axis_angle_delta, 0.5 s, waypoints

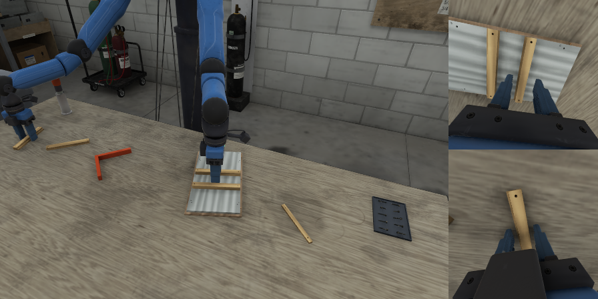R 669 -342 14, -1 0 -100, 30 -95 0, 39. L 614 498 73, 0 0 -100, 93 37 0, 40. Base. Camera 1244 813 665, -74 -34 -58, -42 91 1

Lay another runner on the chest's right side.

right position: 0.0 0.0 0.0; gripper: 0.0
left rotation: 0.48 -0.76 -0.44 0.1
base: 0.0 0.0 0.0
